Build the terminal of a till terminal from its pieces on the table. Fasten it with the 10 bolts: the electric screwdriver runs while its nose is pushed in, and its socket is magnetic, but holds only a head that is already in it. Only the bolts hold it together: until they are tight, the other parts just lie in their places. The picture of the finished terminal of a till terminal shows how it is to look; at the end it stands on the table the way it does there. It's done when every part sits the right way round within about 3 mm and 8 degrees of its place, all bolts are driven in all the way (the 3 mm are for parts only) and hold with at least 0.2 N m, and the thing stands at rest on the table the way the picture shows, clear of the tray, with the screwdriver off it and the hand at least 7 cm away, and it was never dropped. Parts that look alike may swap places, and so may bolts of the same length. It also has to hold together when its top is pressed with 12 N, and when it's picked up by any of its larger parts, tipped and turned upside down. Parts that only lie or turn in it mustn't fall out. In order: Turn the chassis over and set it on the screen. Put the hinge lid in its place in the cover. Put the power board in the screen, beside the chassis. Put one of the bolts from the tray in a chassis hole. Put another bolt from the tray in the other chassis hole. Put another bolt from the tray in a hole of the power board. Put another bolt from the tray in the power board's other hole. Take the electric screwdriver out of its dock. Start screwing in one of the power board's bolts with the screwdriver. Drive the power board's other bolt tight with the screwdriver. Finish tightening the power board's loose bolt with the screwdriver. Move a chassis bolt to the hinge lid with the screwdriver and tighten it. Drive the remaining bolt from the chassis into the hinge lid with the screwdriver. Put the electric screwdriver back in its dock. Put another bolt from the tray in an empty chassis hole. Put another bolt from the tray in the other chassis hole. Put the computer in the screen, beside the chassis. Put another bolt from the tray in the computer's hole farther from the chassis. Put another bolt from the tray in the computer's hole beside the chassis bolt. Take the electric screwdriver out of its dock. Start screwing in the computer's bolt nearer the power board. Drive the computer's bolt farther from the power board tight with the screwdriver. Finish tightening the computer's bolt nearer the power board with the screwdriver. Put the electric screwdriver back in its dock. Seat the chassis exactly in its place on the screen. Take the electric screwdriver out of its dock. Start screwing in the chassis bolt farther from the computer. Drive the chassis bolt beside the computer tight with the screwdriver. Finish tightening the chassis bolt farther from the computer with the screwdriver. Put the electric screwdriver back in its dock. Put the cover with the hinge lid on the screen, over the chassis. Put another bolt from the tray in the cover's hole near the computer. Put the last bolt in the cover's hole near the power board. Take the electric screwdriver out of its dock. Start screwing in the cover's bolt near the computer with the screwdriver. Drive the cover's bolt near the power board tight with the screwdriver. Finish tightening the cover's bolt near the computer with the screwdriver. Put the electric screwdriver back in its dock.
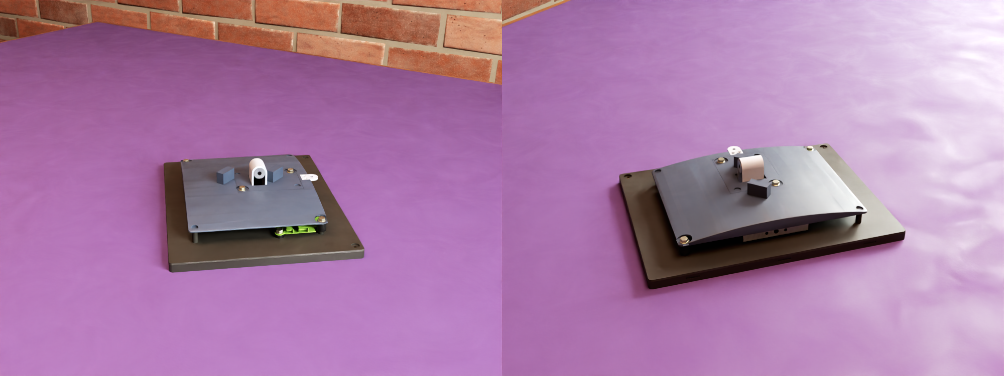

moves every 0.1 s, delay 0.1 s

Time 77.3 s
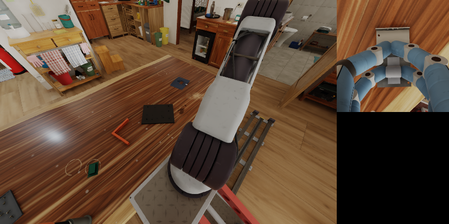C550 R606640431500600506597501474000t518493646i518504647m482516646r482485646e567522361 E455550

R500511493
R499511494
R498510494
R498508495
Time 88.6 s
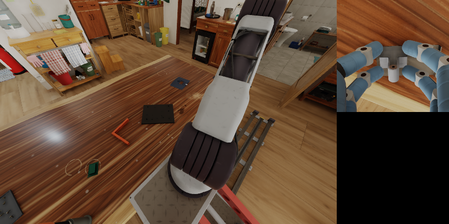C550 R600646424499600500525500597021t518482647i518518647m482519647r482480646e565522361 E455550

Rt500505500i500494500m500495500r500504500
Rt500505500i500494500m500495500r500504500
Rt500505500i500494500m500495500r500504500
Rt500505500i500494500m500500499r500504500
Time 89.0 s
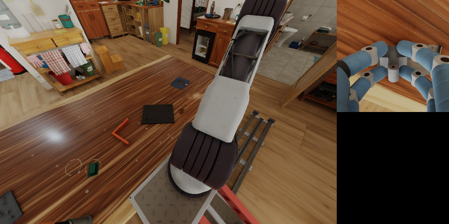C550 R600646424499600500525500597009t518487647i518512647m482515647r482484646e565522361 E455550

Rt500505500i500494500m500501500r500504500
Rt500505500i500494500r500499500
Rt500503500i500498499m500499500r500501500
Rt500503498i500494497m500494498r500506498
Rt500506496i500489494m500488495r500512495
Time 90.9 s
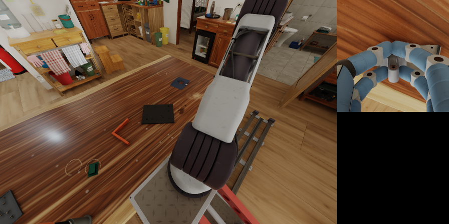C550 R600645423499600500525500597000t518494646i518505645m482513646r482488646e565521361 E455550

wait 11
R500499501
R500496501
R500492500
R499487499
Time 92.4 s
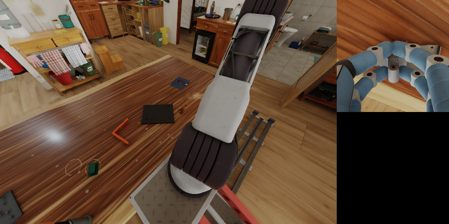C550 R600643424499600500525500597000t518494646i518505645m482513646r482488646e565520360 E455550

R499485499
R499486500
R500489500
R500494500
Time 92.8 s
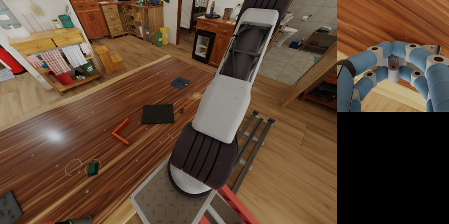C550 R599638424499600500525500597000t518494646i518505645m482513646r482488646e564517359 E455550

hold
hold
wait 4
B500501500
B500510500
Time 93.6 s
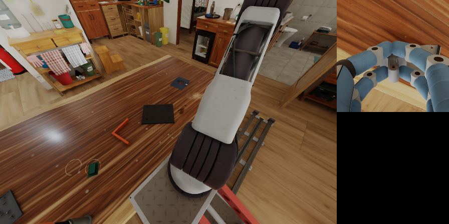C550 R599637423499600500525500597000t518494646i518505645m482513646r482488646e563516359 E455550

B500525500
B500541500
B500552500
B500556500
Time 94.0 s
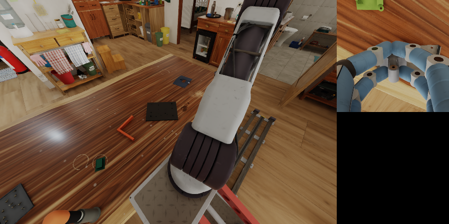C550 R599637423499600500525500597000t518494646i518505645m482513646r482488646e563517359 E455550

B501554499
B501545499
B500531500
B500514500
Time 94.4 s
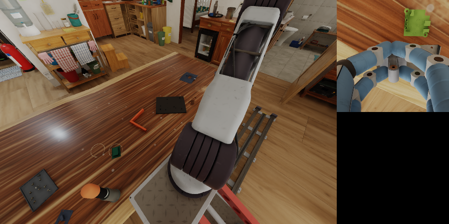C550 R600637424500600500525500597000t518494646i518505645m482513646r482488646e564516359 E455550

R500500500
hold
hold
hold
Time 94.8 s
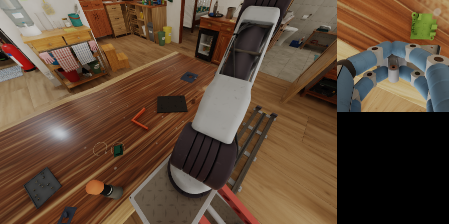C550 R599637423499600500525500597000t518494646i518505645m482513646r482488646e563516358 E455550

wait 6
R500500500
hold
hold
R500499500
R500494500
R497488499
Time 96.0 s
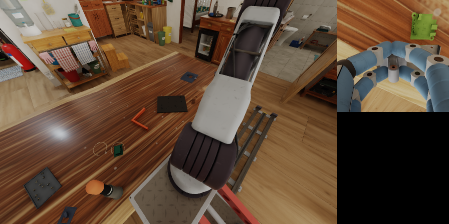C550 R599637423499600500525500597000t518494646i518505645m482513646r482488646e563516358 E455550

R487480497500498500500
R474476495500497500500
R460480492500496500500
R451489488500496500500
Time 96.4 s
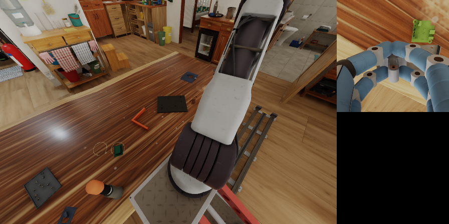C550 R594630422499600500523500597000t518494646i518505645m482513646r482488646e559510356 E455550

R446496486500495500500
R446499486500495500500
R446500487500495500500
R446500488500494500500
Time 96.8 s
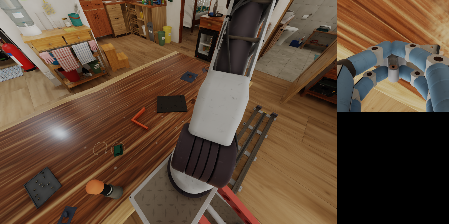C550 R573627417500600501517499599000t518494646i518505645m482513646r482488646e548500352 E455550

R446500488500494501500
R447501487500494501500
R449500487501495500500
R449500487501495500500
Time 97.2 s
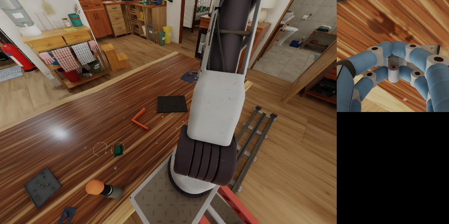C550 R547627411500600501507499600000t518494646i518505645m482513646r482488646e533493349 E455550

R450499488500495501500
R450500489500495501500
R449500487500495501500
R448501485500496500500
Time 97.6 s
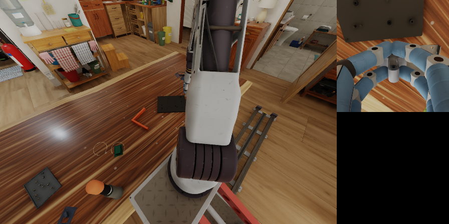C550 R529627407500600502501498600000t518494646i518505645m482513646r482488646e525491348 E455550

R448504486500497500500
R451511489
R464518493
R478521496
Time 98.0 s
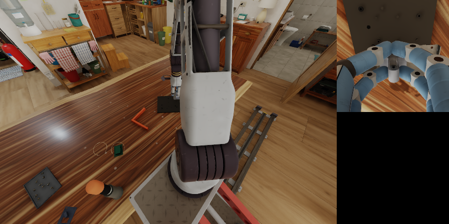C550 R507630402500600502496498600000t518494646i518505645m482513646r482488646e513490346 E455550

R489519498
R495514499
R499507499
hold
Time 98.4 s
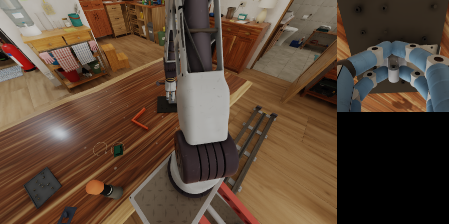C550 R501638400499600502497498600000t518494646i518505645m482513646r482488646e509494351 E455550

hold
hold
hold
R500500500
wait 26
R501500498
R502501495
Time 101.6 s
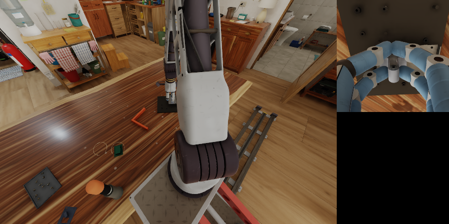C550 R501638400499600502496498600000t518494646i518505645m482513646r482488646e509494351 E455550

R502500494
R502500495
R501500497
hold
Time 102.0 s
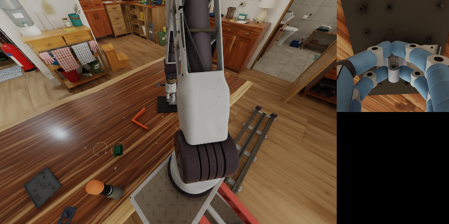C550 R502638398499600502496498600000t518494646i518505645m482513646r482488646e509494351 E455550

hold
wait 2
R499500499
R498502499
R498504500
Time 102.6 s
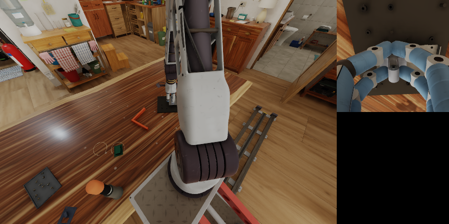C550 R501639398499600502496498600000t518494646i518505645m482513646r482488646e509494351 E455550

R499507501e499507501
R499508501
R500509500e499508500
R501506499
